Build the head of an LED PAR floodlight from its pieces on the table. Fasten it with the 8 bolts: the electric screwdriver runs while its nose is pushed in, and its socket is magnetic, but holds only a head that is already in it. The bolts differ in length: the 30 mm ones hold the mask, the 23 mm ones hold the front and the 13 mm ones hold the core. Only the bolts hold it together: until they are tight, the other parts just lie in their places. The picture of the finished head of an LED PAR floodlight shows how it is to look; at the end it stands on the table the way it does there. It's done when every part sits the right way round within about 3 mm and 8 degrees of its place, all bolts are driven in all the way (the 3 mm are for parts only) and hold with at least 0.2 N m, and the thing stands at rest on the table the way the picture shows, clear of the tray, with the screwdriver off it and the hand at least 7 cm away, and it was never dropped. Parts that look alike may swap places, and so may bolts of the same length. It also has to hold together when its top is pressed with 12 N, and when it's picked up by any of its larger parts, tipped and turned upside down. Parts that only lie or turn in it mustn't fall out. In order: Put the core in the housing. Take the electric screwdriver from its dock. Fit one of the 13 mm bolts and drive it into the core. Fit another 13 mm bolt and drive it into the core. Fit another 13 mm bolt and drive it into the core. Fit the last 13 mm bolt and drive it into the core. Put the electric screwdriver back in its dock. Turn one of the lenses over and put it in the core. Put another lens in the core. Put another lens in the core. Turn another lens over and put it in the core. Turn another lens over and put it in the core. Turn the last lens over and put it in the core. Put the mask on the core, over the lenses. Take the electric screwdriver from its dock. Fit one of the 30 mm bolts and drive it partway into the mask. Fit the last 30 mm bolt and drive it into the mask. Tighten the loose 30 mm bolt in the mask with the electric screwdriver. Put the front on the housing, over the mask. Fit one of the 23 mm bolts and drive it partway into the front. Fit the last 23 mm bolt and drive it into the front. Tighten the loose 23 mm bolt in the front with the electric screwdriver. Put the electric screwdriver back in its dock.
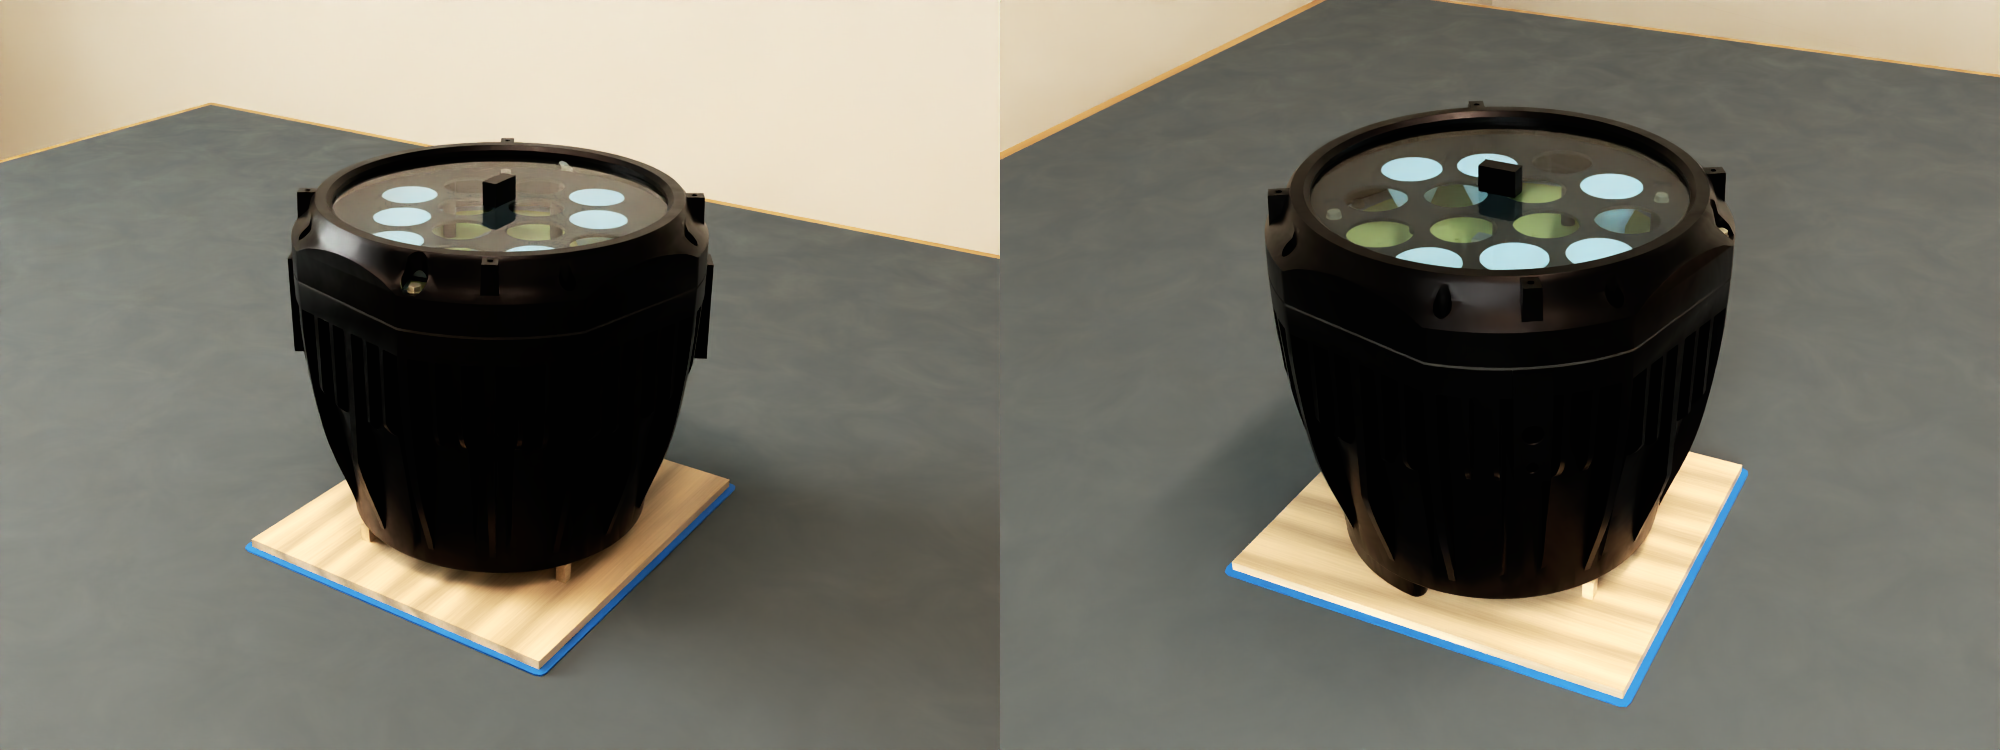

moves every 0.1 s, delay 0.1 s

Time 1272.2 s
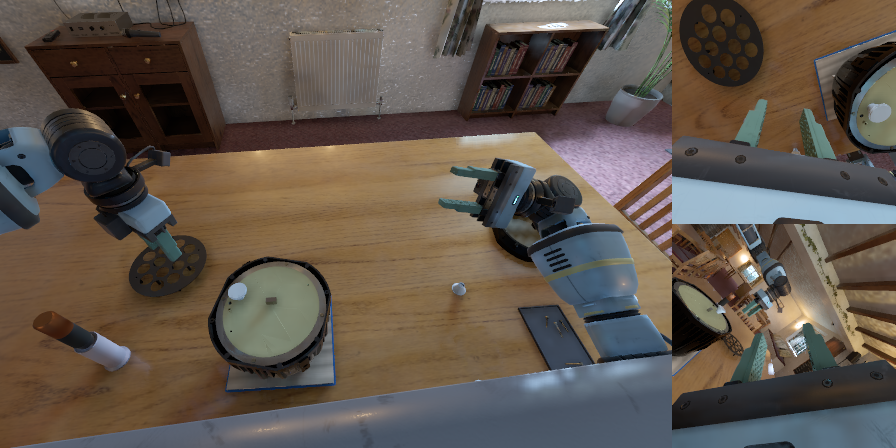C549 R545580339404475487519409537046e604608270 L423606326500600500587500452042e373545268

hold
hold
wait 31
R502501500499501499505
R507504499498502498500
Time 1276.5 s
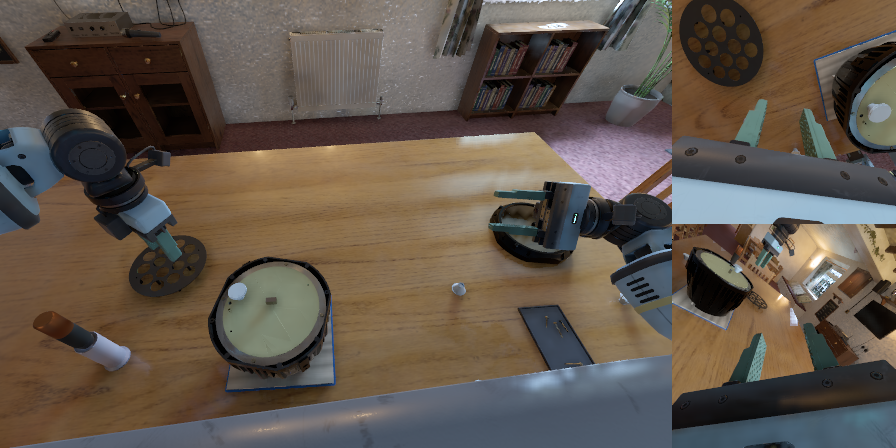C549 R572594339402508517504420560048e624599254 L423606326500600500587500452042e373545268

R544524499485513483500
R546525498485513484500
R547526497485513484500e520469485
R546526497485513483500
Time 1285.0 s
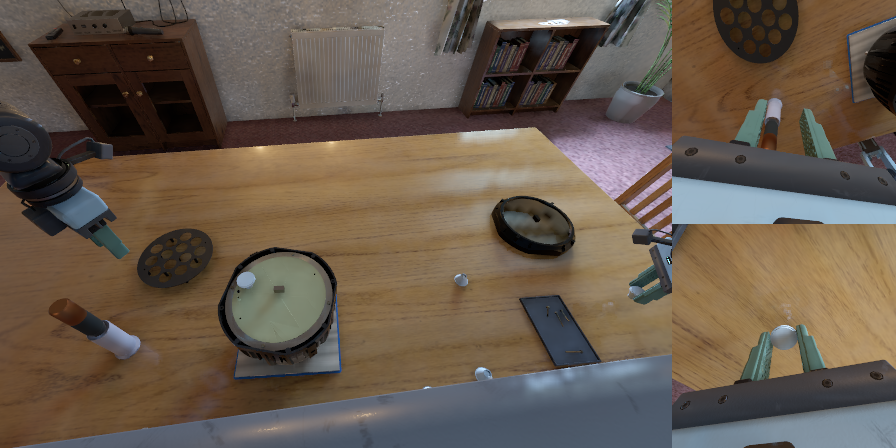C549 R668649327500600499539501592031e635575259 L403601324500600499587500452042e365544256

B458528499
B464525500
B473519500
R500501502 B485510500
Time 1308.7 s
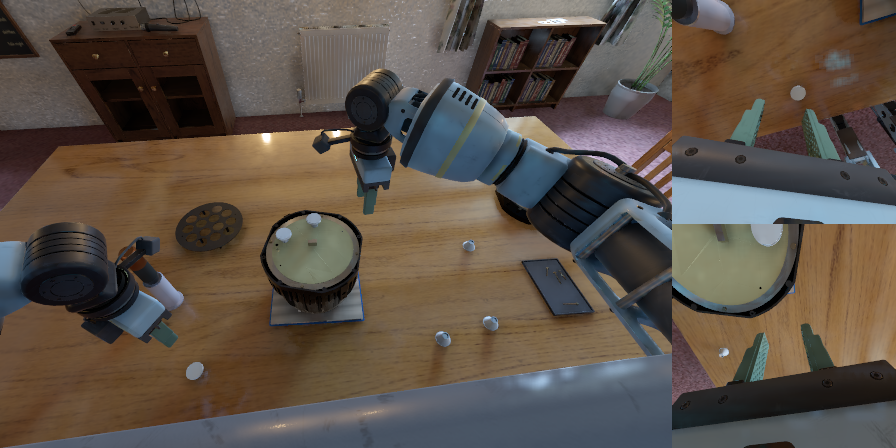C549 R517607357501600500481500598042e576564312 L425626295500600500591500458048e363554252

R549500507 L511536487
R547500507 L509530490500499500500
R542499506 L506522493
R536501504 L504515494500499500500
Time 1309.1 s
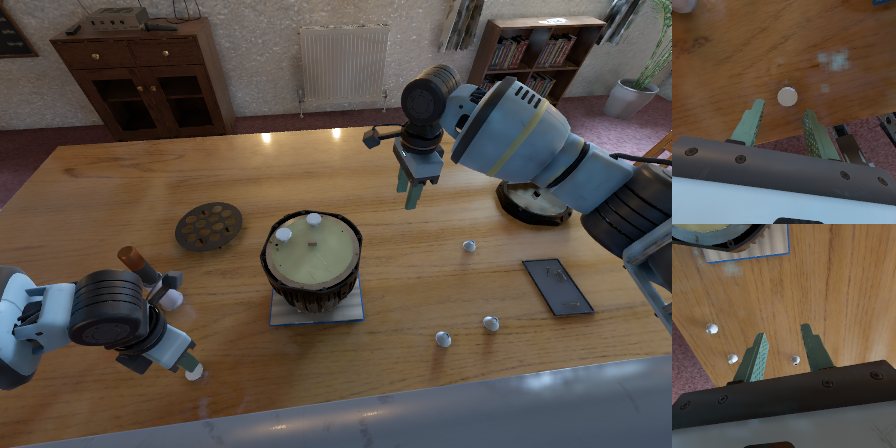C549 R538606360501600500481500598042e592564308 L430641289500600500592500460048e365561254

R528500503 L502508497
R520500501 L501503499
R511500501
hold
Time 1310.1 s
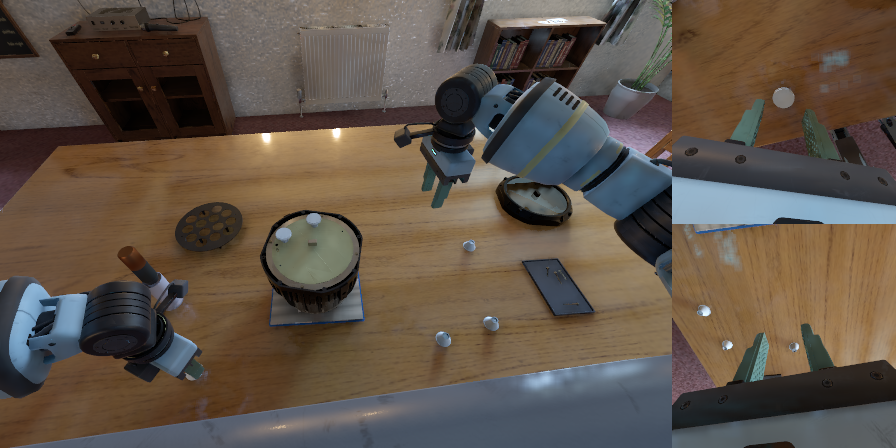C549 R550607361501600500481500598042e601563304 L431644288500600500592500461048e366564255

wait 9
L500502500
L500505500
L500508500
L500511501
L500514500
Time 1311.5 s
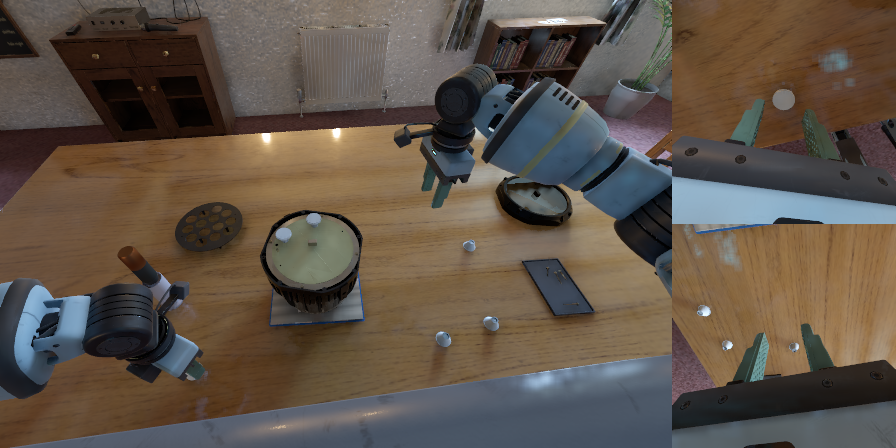C549 R550607361501600500481500598042e601563304 L431646288500600500592500461048e367565255

L500516499
L500515499
L500511500
L500507501e501501503
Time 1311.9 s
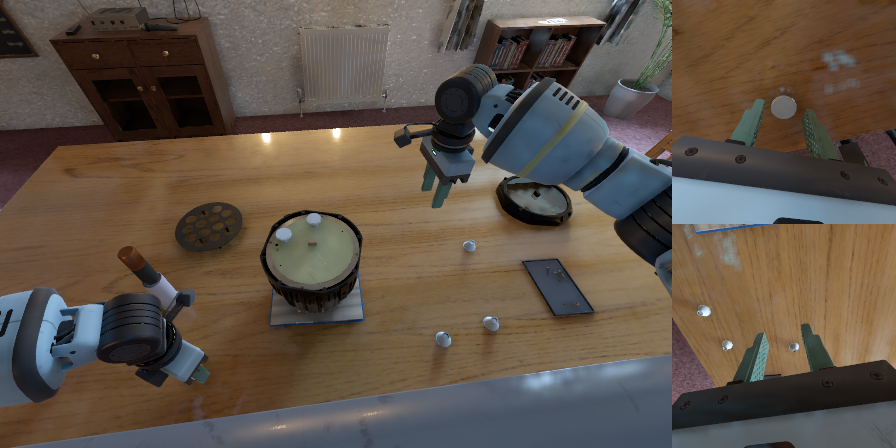C549 R550607361501600500481500598042e601563304 L431653288500600500592500461048e368568255

Re502497500 L500504500
L500502500
hold
hold
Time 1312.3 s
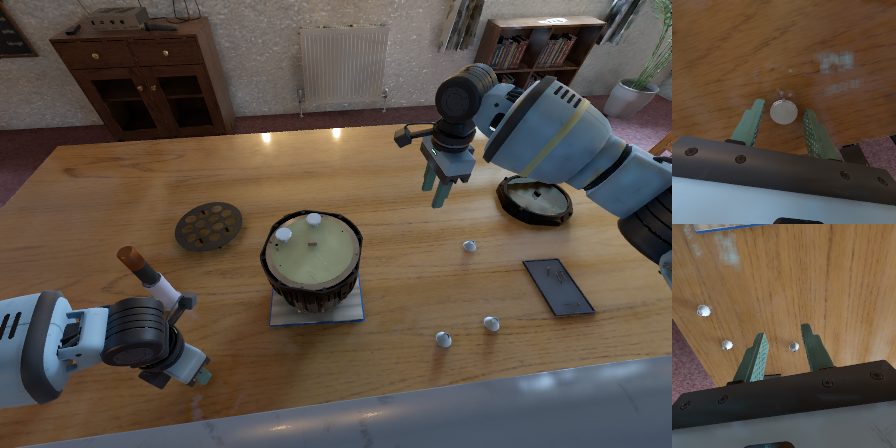C549 R550606361501600500481500598042e601562304 L430655288500600500592500461048e368568256

L500500500500500500460
L500500500500500500460
L500500500500500500460
hold
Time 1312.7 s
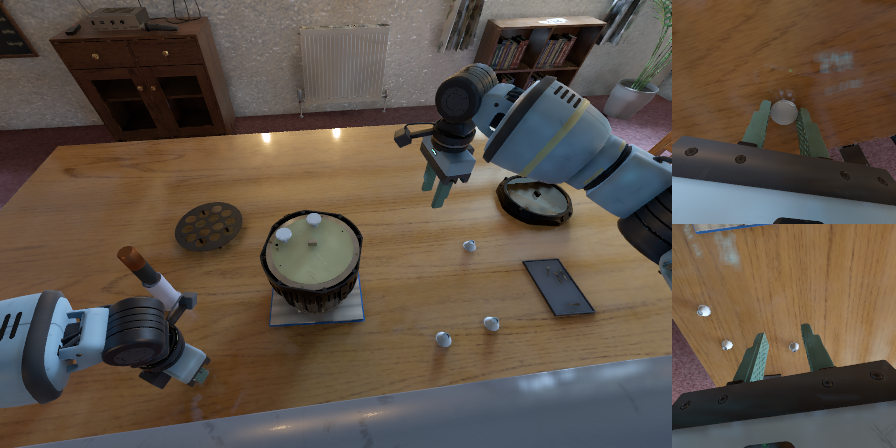C549 R550606361501600500481500598042e601562304 L431655288500600500592500461031e368568256

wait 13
L500499500
L500496500
L501491501
L503484504
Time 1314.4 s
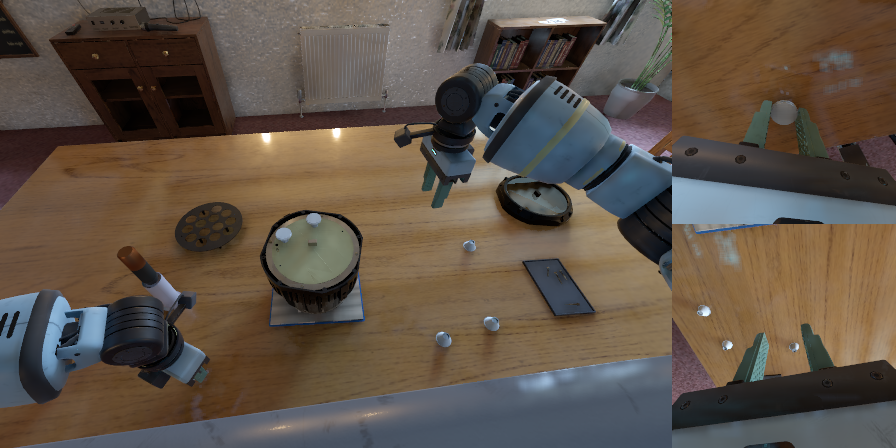C549 R550606361501600500481500598042e601562304 L431653288500600500592500461031e368568256

L506477508
L512471513500501500500
L516465518
L516462521499502500500e509483520
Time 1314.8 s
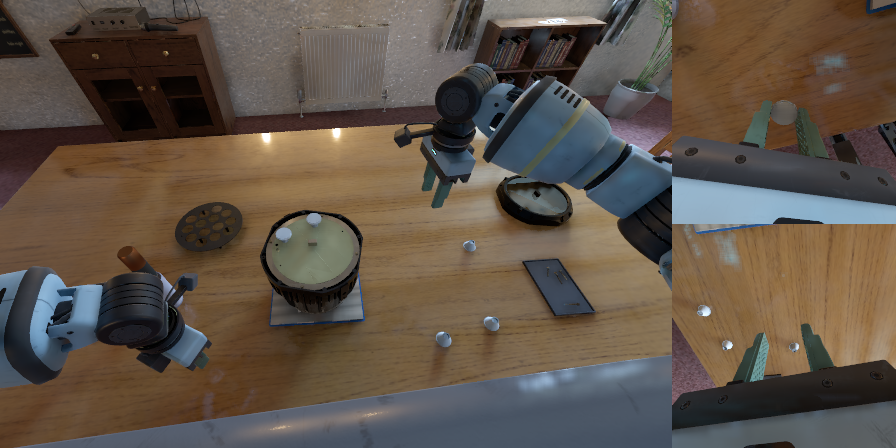C549 R550606361501600500481500598042e601562304 L435642292500600500592500460031e369564258

L517460522
L519459523500501500500
L521460524500502500500
L521462527
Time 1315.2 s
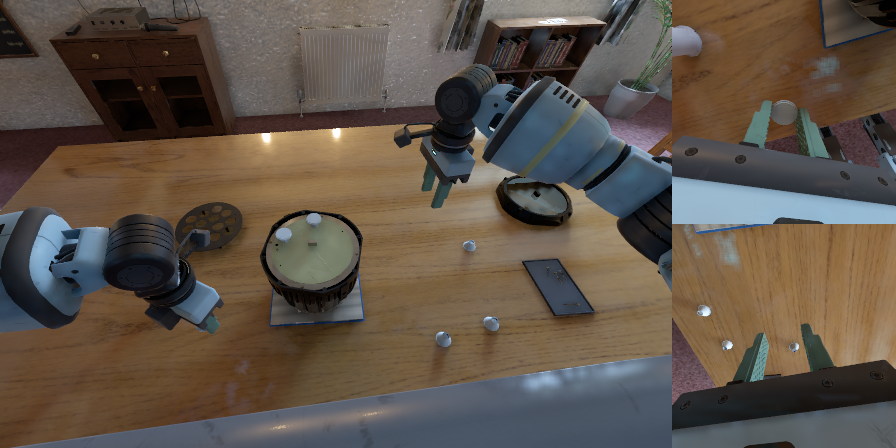C549 R550607361501600500481500598042e601562304 L442625303500600500591500458031e373557268

L522466529500502500500
L524471531e525484526
L527477533500501500500
L529484536501502500500
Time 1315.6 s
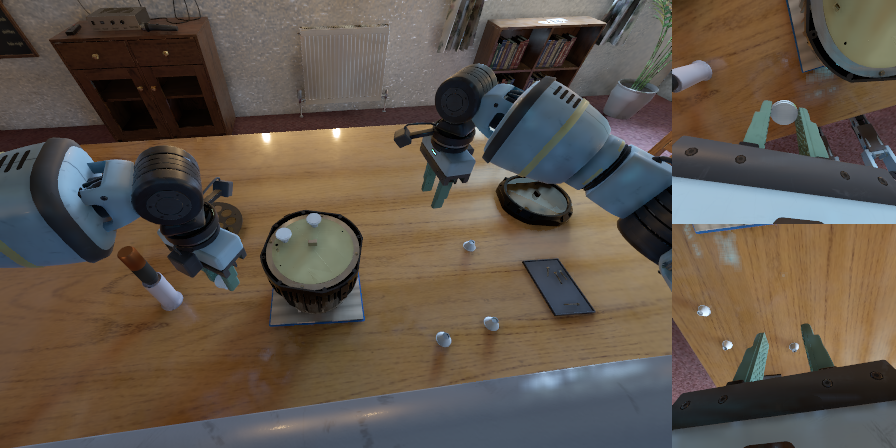C549 R550606361501600500481500598042e601562304 L453610316500600499590500456031e383551279

L532490538501502500500
L534494539
L534497539501502500500
L532500537501502500500
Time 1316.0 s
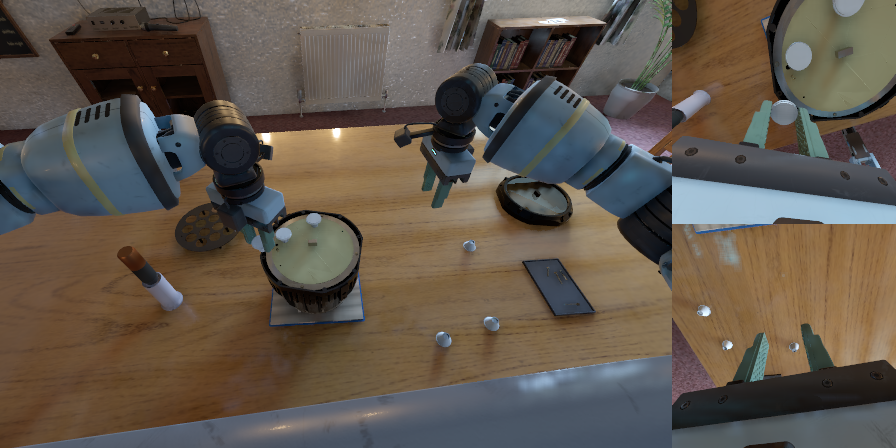C549 R550606361501600500481500598042e601562304 L467606332500600499589500454031e399549290

L528504533e540499515
L522509526501501500500
L516512519
L509514512501501500500
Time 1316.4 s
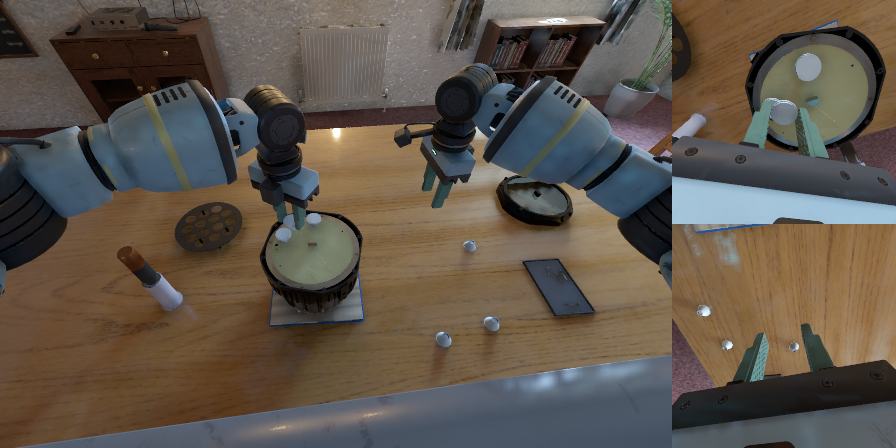C549 R550606361501600500481500598042e601562304 L478608345500600500588500452031e417549297

R500500500 L504513507
L501510503
L501506501
hold
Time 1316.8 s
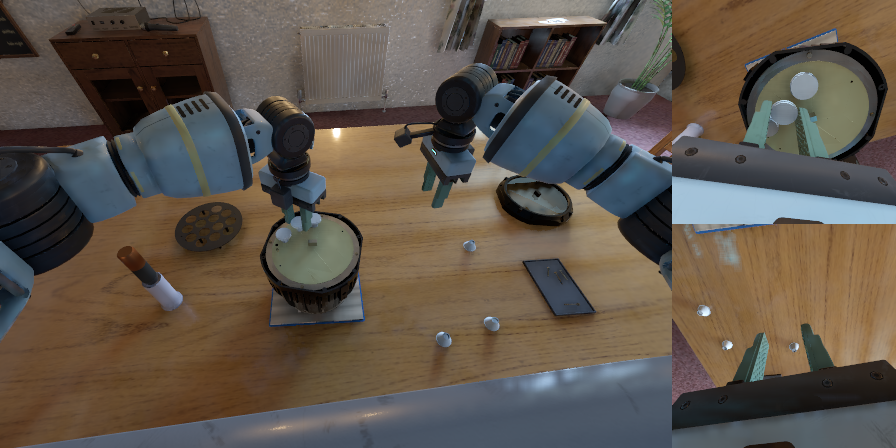C549 R550606361501600500481500598042e601562304 L480613348500600500587500451031e422552298

hold
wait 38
L499501500
L499502500
L500504500
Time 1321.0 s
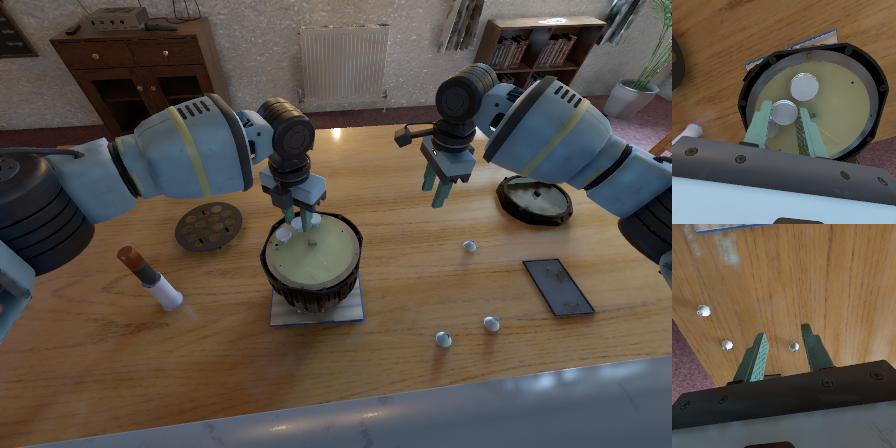C549 R550606361501600500481500598042e601562304 L480614348500600500587500451031e422552298

L500504500
L500504500
L500503500
L500503499
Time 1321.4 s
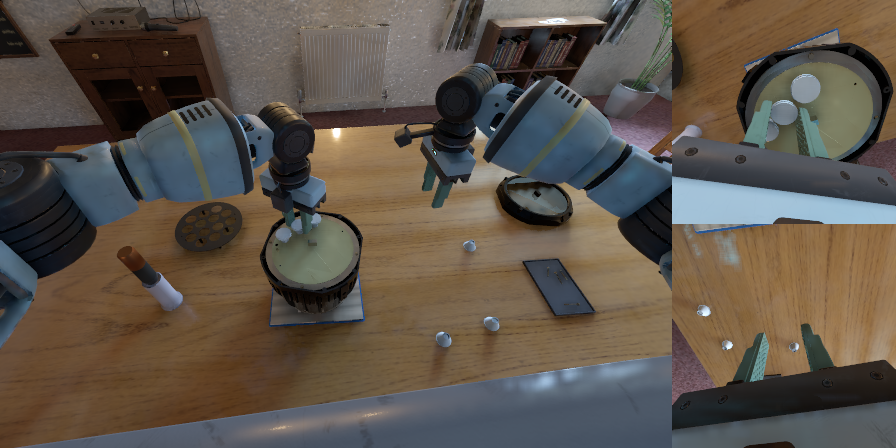C549 R550606361501600500481500598042e601562304 L480615348500600500587500451031e422553298

hold
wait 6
L500499501
hold
L501500501
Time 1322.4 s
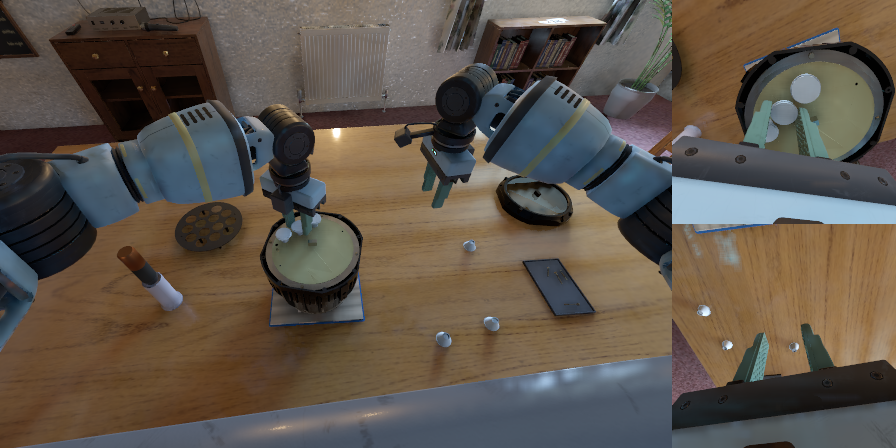C549 R550606361501600500481500598042e601562304 L480616348500600500587500451031e422554298

hold
hold
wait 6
L500500501500500500514
L500500501500500500511
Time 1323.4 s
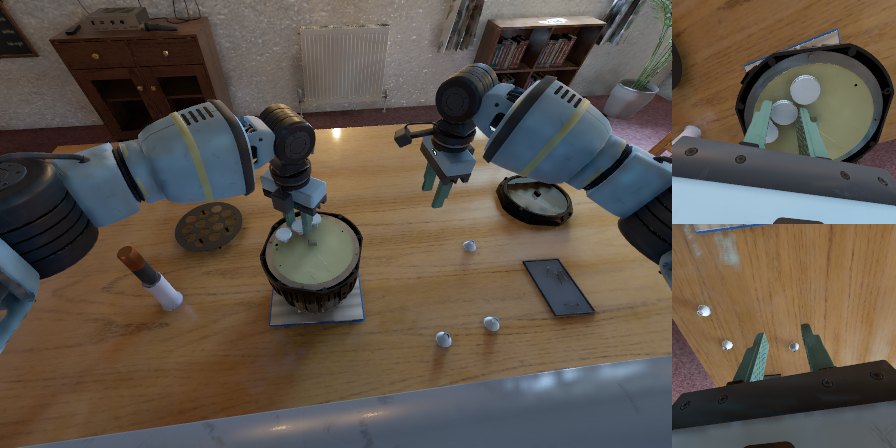C549 R550606361501600500481500598042e601562304 L480616348500600500587500451031e422554298

hold
hold
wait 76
R501501500500500500506
R505504501 L500498500
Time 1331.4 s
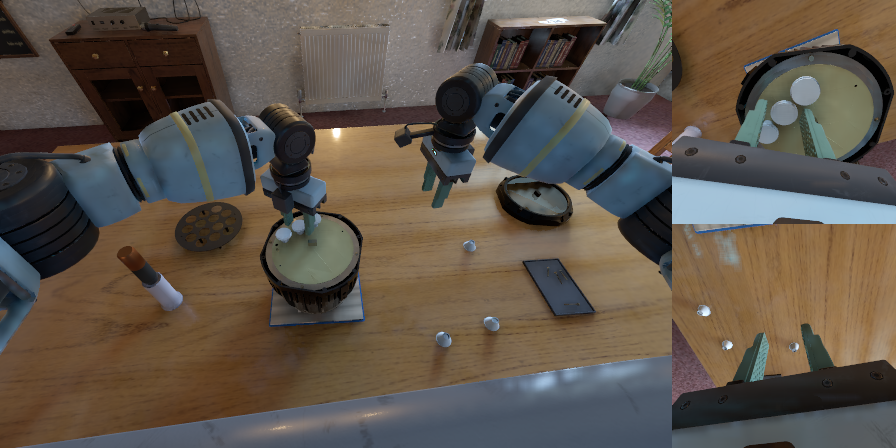C549 R550606361501600500481500598042e601562304 L480616348500600500587500451042e422554298

R510509502500501500500 L500496500
R515515503 L500493499
R519521504500501500500 L499490499
R524525504 L495486499
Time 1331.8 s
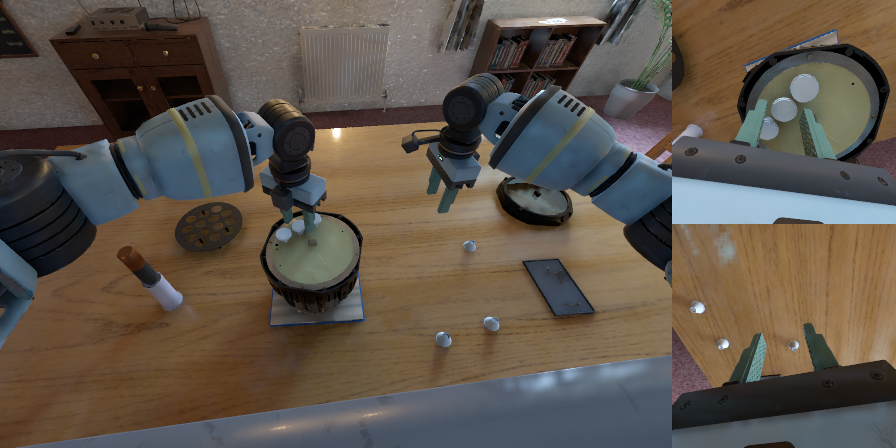C549 R555611362501600500482500598048e603564303 L480613348500600500587500451042e422553298

R528528504500502500500 L489485499
R529531503 L480487497
R531533504500501500500 L472490495e474492493
R532533507500501500500 L462493495
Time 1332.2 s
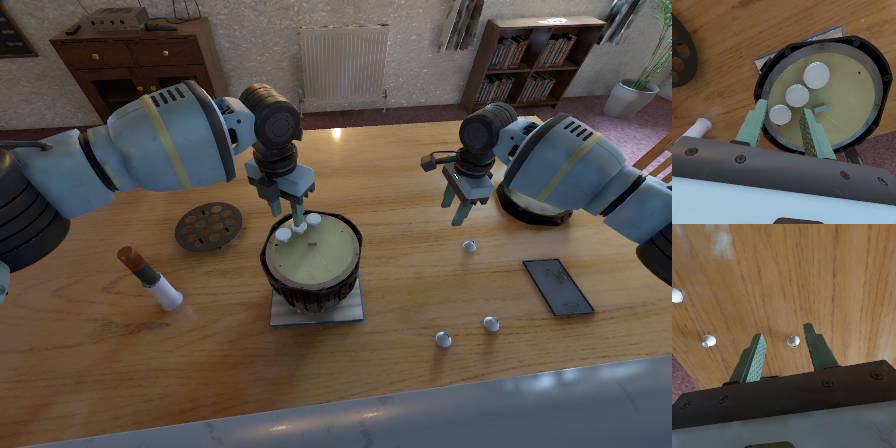C549 R567624363501600499484501599048e607568299 L474608347500600500587500451042e417550297

R532532508500502500500 L456496495
R532532506 L454499494
R530529504501502500500 L454499495e466497484
R526525502 L454499495
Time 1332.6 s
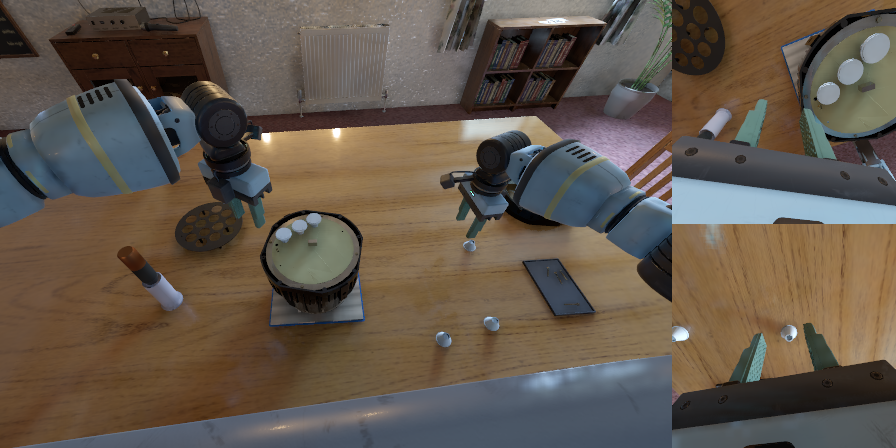C549 R581639366500600499486501599048e609572296 L455606345500600501587500451042e402549291

R521520502 L454499494
R515514502 L454499494
R508509501500501500500 L456499495
R503504501 L462499496e480497483
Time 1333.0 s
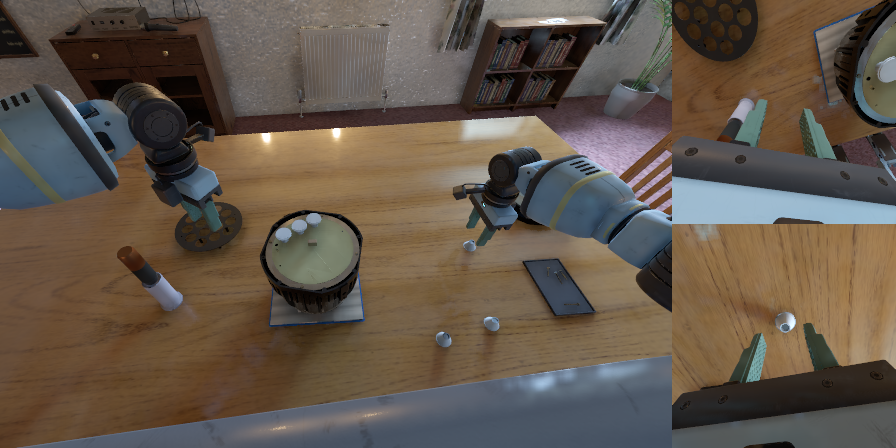C549 R590646367500600499487501599048e610575294 L435605342500600501587500451042e388548283

L469500496
L478500497
L487502498
L495500499
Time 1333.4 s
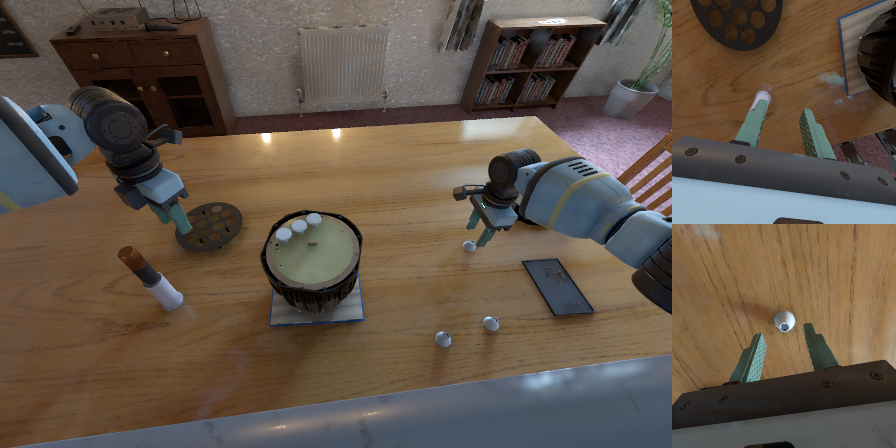C549 R590647367500600499488501599048e609576295 L422606341500600500587500451042e380548277

hold
L500500500
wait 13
R500503499
R500507499
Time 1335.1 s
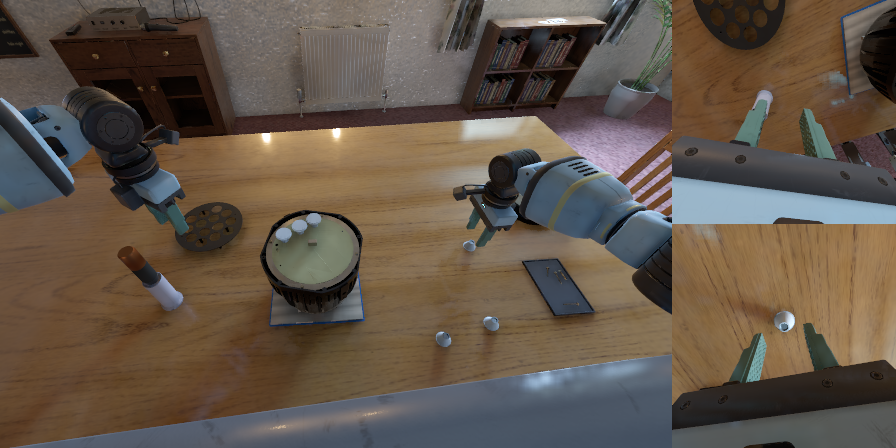C549 R590647367500600499488501599048e609576295 L422606341500600500587500451042e380548276

R500511500
R500514500
R500516500
R500516501
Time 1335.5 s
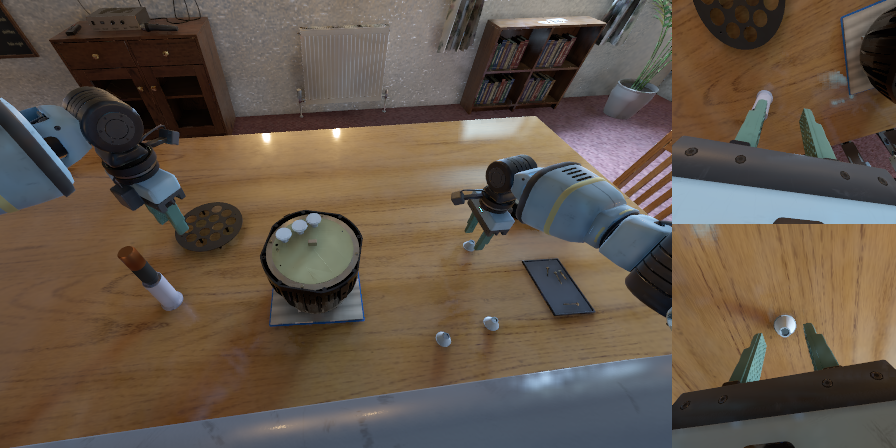C549 R590652367500600499488501599048e608578295 L422606341500600500587500451042e380548276

R500513501
R500509501
R499506500
hold
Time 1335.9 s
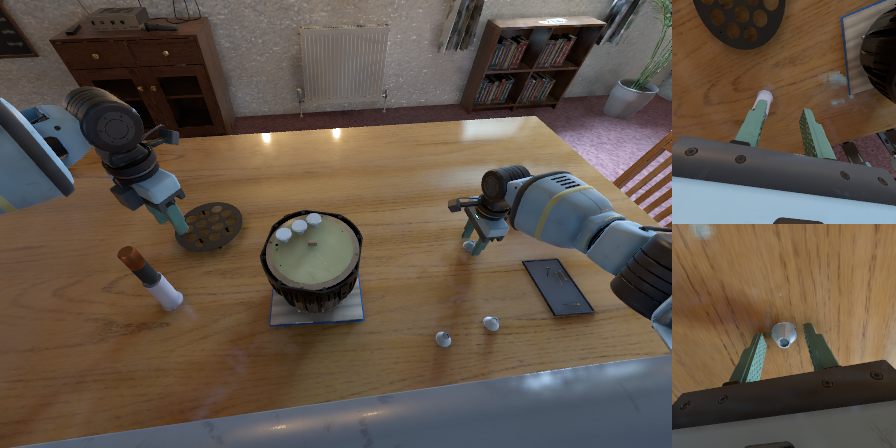C549 R590657368500600499488501599048e605580295 L422606341500600500587500451042e380548276

R500502500
R501501500500500500460
R500500500500500500460
R500499500500500500460
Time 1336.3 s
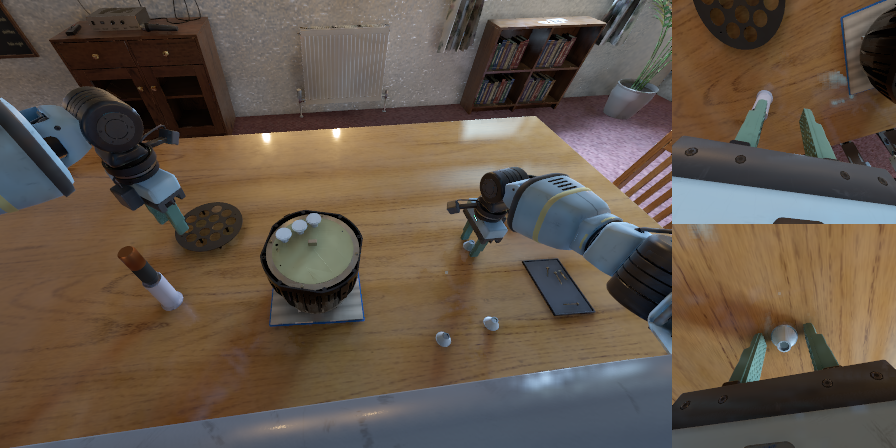C549 R590659368500600499488501599046e605580295 L422606341500600500587500451042e380548276

R500500500500500500469
hold
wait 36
R500498500 L503499500500500498504
R500495500 L508497499500500495500
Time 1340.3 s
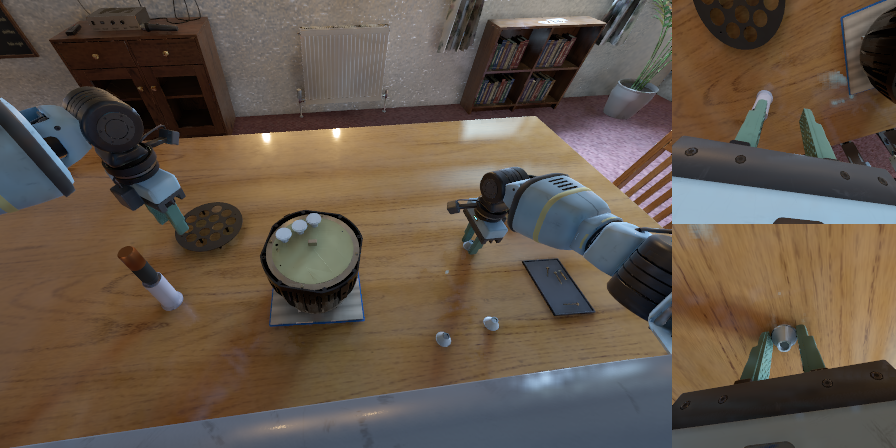C549 R590658368500600499488501599031e605580295 L422606341500600500587500451042e380548276

R498490499500500501500e508493499 L515494498500499490500
R494484498501499503500 L523490496501499485500
R487478496501498507500 L532486495502498480500
R477473494501498511500 L539481494502498475500e492505491
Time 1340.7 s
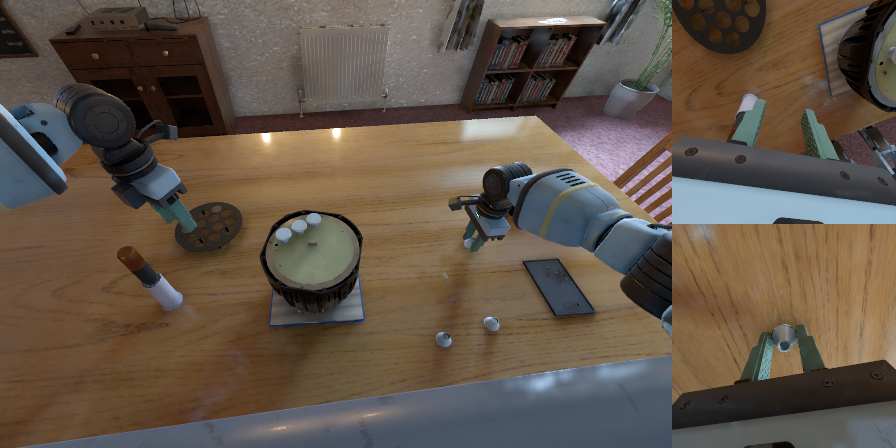C549 R589654367498600500487500599031e608578294 L428603339514599501587488452046e378549274

R468471491502497515500 L543478493501498471500
R461471488502496519500 L546476491502498470500
R457472485502496521500 L547474491502498470500
R455472484503496523500 L547472492502498470500
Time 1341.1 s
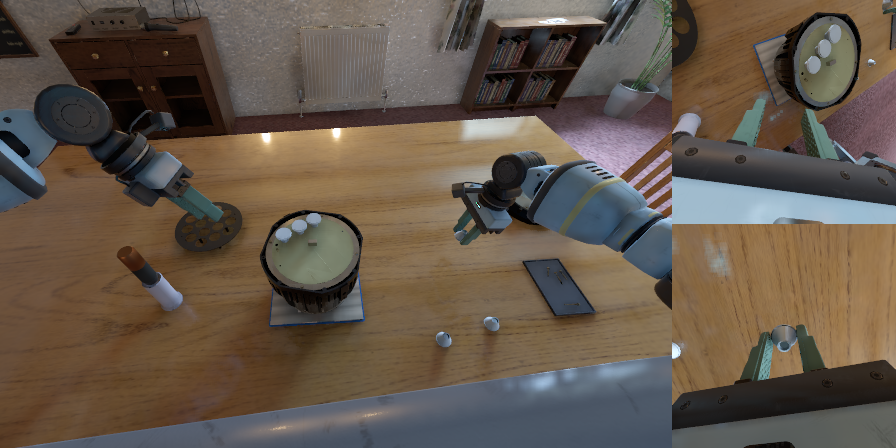C549 R576642363477597502484494598031e615576290 L447594336552585505577456454046e375553270

R454472484503495523500 L546473494502498470500e499519493
R453470485503495523500 L544476494502498470500
R453469487503496523500 L539478494501498472500
R454471487503496523500e502508494 L532483495501498476500
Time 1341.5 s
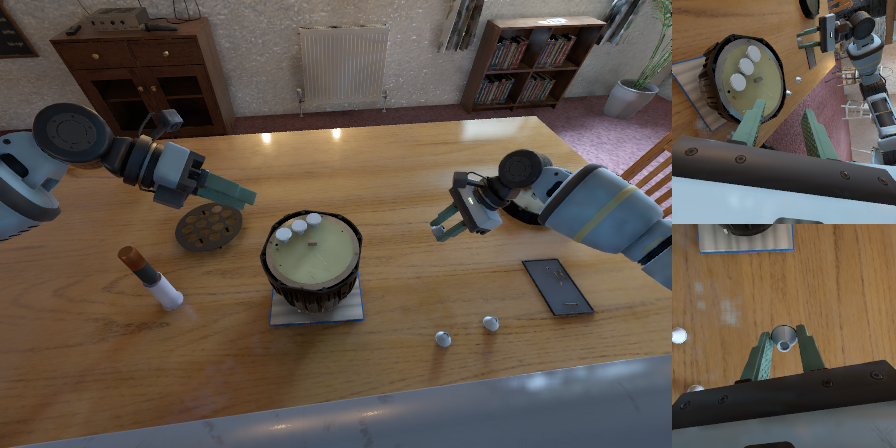C549 R555629357446584504481483597031e619578285 L467582334584554509552428454046e374562268

R454468487503495524500 L525484496501499482500
R455467488503495523500 L517488497501499487500
R454467487503495523500 L510492498501499492500
R454467485503495523500
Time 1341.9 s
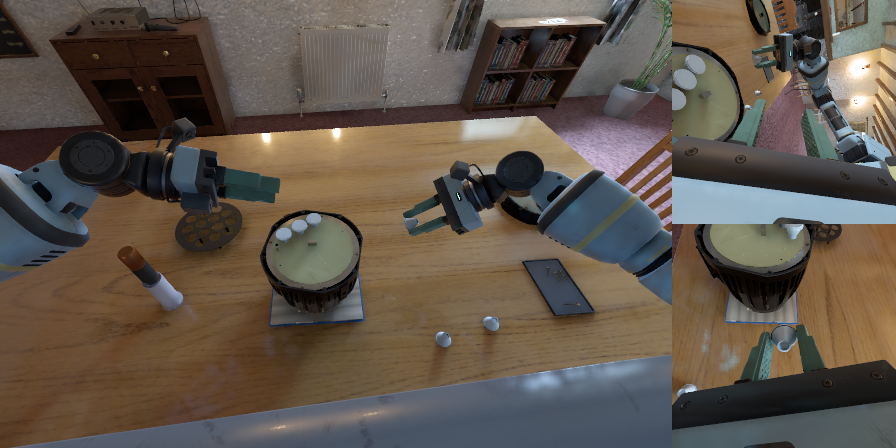C549 R535615351421561503482472594031e618582283 L478575332595529512531417454046e377571267

R454467485503496523500e488518499
R456467485503496523500
R457467484503495522500
R457466484503496522500
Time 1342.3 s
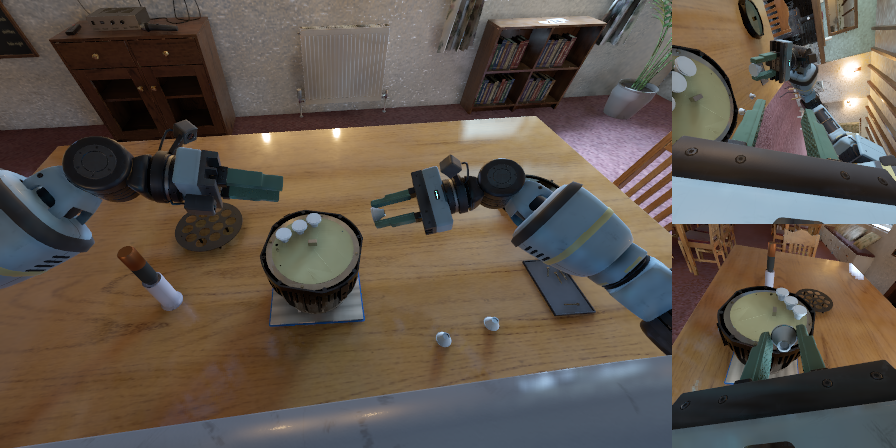C549 R515600344405530499487462592031e613590282 L479574331596526512528416454046e377572267

R458466485503496523500
R459467485504496523500e465526500
R463470486503496521500
R469475487502496517500
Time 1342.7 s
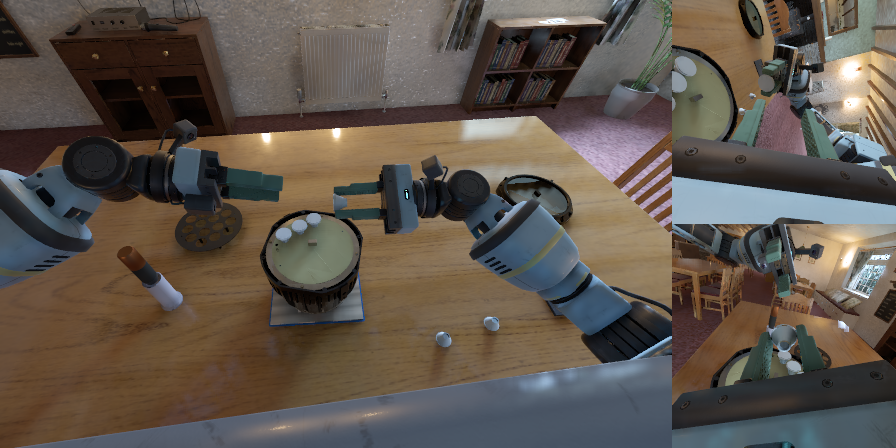C549 R497585337400497493495454589031e600602282 L479574331596526512529416454046e377572267

R476481490502497513500
R482486493502499510500
R490492496501499506500
R496497498
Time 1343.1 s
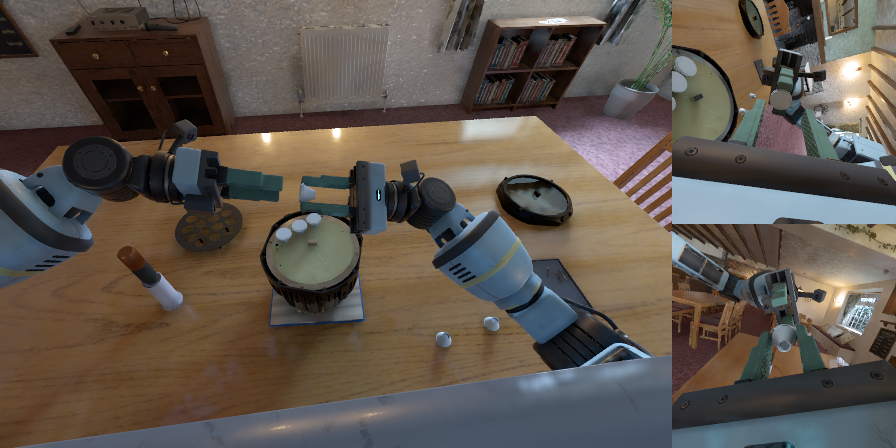C549 R485576333404476488501451587031e587609281 L479574331596526512529416454046e377572267

hold
R500500500
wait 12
L501500500
L503501501
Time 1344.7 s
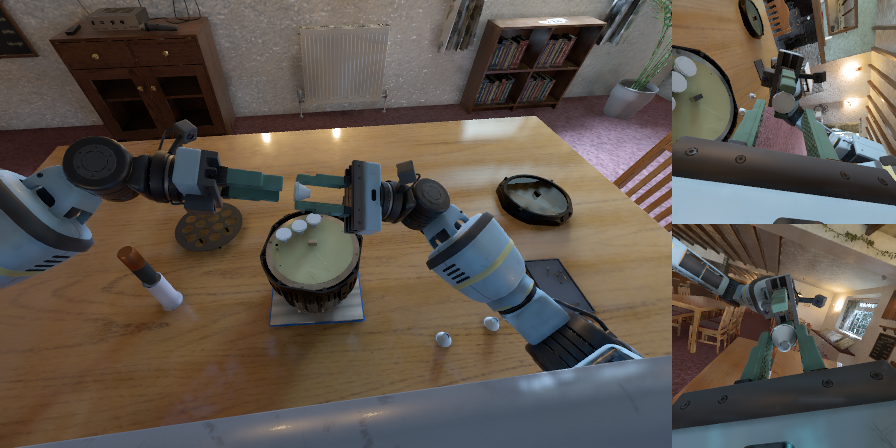C549 R484575332404474487501451587031e585609282 L479574331596526512529416454046e377572267

L506502501
L510502501e504499505
L512503501
L511503502500499499500
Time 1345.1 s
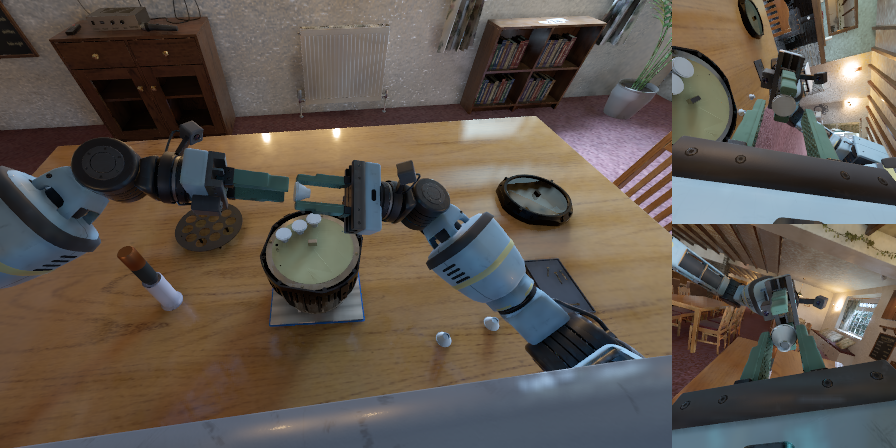C549 R484575332404474487501451587031e585609282 L481575332596526512528416454046e378572268

L509504502
L507502501
L504500501
hold
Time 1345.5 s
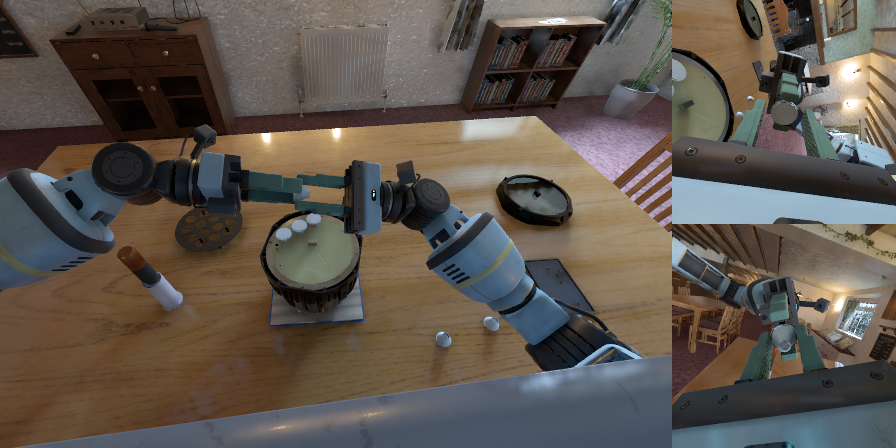C549 R484575332404474487501451587031e585609282 L486576332596525513528416454046e380573270

hold
L500500500500500500460
L500500500500500500460
L500500500500500500460
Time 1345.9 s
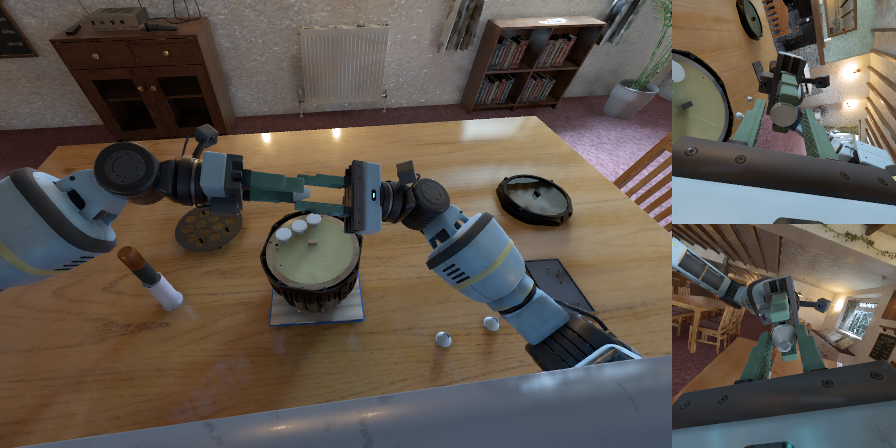C549 R484575332404474487501451587031e585609282 L486576333596525513528416454038e381573270

L500500500500500500490
L500500500500500500490
L500500500500500500490
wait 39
R500500500500500500515
hold
